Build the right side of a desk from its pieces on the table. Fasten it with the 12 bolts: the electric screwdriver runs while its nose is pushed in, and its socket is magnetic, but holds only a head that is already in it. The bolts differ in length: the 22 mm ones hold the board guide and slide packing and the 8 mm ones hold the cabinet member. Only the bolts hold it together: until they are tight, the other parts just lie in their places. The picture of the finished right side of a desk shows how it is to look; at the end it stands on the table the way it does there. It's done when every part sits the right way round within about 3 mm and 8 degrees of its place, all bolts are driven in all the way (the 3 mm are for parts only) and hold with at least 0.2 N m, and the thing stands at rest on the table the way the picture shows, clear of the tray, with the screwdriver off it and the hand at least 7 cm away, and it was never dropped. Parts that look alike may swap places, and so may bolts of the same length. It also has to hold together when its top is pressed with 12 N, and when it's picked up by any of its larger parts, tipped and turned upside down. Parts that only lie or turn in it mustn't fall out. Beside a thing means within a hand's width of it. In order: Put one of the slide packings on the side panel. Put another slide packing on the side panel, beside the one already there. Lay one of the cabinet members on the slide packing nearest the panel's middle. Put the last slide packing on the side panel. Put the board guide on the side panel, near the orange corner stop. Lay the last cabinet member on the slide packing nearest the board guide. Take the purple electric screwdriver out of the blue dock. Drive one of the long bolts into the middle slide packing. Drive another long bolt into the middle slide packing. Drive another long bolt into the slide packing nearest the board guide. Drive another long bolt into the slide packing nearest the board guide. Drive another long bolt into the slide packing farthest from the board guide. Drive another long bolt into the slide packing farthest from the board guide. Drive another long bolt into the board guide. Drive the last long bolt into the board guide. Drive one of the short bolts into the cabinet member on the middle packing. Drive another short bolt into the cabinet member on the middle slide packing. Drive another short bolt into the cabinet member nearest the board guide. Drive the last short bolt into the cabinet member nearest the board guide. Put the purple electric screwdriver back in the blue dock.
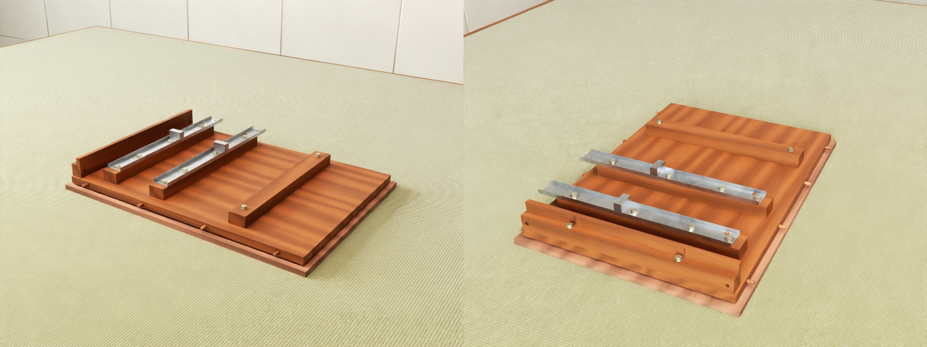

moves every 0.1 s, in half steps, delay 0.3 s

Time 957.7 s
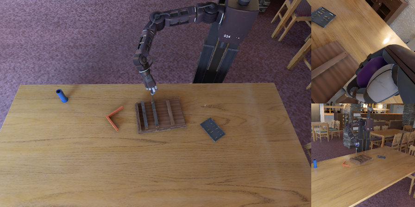C559 R499745424514599509544503410021t513523604i520554605m505559605r492536547l482535543e505681498

hold
hold
hold
hold
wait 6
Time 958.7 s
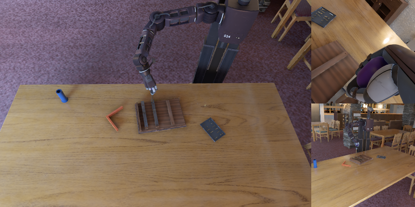C559 R499745424514599509544503410021t513523604i520554605m505559605r492536547l482535543e505681498

hold
Rt502514496
hold
hold
Rt501514496
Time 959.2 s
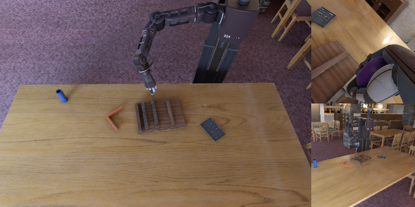C559 R499745424514599509544503410021t513523604i520554605m505559605r492536547l482535543e505681498

hold
hold
hold
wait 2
R502498502500500498500t500514496
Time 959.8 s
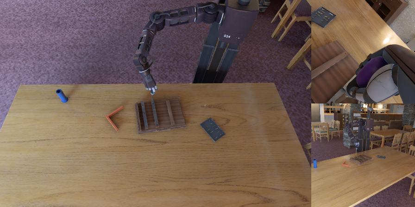C559 R499745424514599509544503410021t514523604i520554605m505559605r492536547l482535543e505681498

R504500500
R508502500500500498500
R508500502498500498500
R508500504t501514496
R504498500500500498500
R502498500i498493498
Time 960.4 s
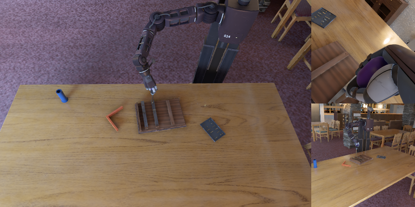C559 R500746424515598509544502410021t513523604i520554605m505559605r492536547l482535543e505681498

hold
hold
hold
hold
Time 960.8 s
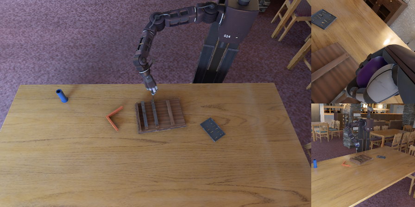C559 R500747424516598509544501410021t513523604i520554605m505559605r492536547l482535543e505682498

hold
hold
hold
hold
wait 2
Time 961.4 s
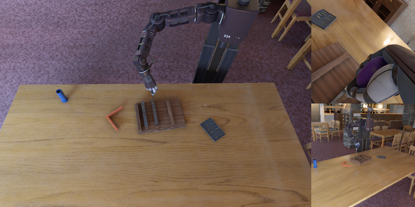C559 R500747424516598509544501410021t513523604i519555605m505559605r492536547l482535543e505682498

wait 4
Rt500514496
hold
hold
Rt501514496
hold
